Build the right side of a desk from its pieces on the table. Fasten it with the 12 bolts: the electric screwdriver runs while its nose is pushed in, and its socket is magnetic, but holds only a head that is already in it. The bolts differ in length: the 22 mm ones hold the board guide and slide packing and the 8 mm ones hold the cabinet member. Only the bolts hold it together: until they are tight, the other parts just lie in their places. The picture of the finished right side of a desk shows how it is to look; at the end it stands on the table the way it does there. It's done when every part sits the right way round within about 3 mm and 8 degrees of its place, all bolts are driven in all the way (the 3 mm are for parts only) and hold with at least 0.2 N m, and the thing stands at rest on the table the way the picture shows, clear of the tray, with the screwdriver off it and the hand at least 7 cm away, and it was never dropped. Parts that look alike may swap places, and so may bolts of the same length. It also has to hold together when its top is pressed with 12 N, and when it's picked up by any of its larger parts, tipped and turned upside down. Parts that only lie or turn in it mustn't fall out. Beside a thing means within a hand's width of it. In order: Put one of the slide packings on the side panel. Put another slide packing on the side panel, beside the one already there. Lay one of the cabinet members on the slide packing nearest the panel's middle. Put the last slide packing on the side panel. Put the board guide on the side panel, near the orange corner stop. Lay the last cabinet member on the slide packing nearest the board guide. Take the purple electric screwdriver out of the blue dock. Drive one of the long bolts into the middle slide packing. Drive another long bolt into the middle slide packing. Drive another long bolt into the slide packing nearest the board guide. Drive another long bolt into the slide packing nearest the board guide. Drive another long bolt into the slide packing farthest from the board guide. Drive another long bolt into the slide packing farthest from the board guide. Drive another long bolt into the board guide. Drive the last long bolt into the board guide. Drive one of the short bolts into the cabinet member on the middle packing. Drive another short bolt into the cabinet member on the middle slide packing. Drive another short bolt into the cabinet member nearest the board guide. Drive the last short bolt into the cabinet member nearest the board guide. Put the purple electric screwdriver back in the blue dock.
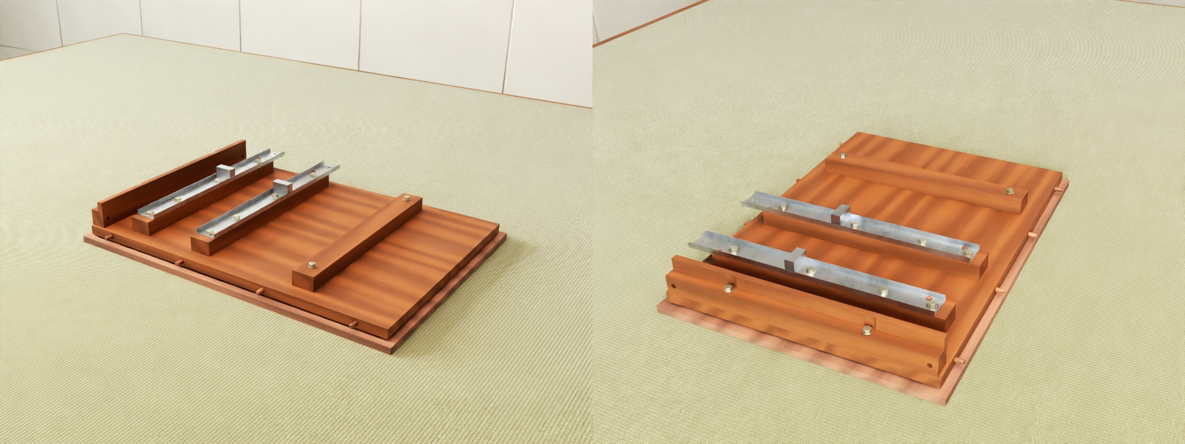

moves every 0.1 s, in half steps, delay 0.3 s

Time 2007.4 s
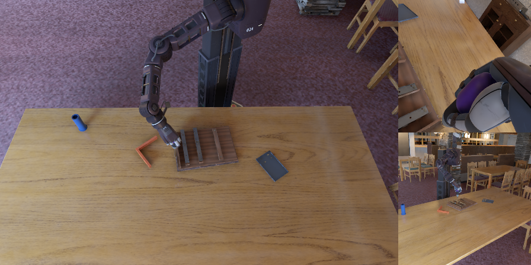C559 R476746386513599510566499424021t513521605i519553604m505556604r492536547l482535543e462679459

hold
hold
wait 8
R504496502
R506496504
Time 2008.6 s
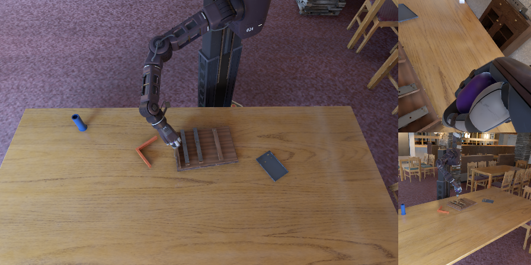C559 R476746386513599510566499424021t513521605i519553604m505556604r492536547l482535543e462679459

R506496504500500498500
R506498502502500498500
R506498500502500498500
R508498502
R508498504
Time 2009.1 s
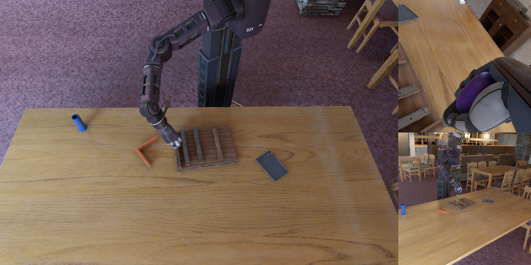C559 R476746386514598511566499425021t513521605i519553604m505556604r492536547l482535543e462680459

hold
hold
hold
hold
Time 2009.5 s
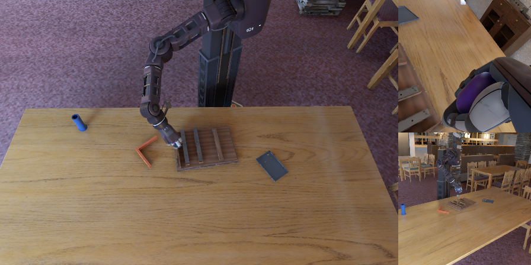C559 R477746386514598511566499425021t513521605i519553604m505556604r492536547l482535543e463680459

hold
hold
Rm500489496
hold
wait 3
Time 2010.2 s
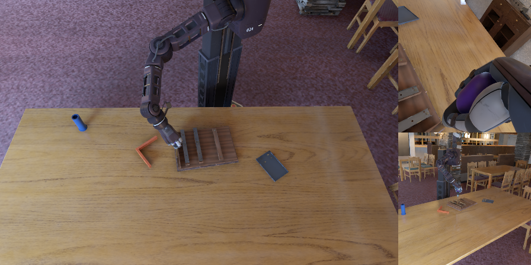C559 R477746386514598511566499425021t513521605i519553604m505556604r492536547l482535543e463680459

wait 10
Ri499494498
hold
hold
Ri499495498
hold
hold
hold
hold
hold
hold
